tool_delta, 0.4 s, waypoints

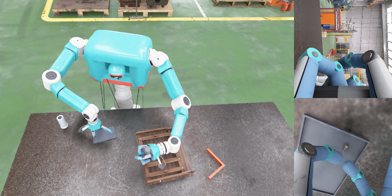R -274 1080 631, 0 100 0, 5 0 100, 5, tips 0 -9 111, 94 0 110, 0 10 111, -96 0 108. L -17 918 397, -93 -1 -36, 26 -71 -66, 0, tips 0 0 113, 5 0 76, 0 -10 75, -8 0 75. Base. Camera 1105, 3 76 65, 100 -4 0

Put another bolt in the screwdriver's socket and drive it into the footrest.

R500500501500500500500t500500500i502500498m500500500r500500500 L504497499500500500501t503499499i516497442m504488443r487495442 B500500500
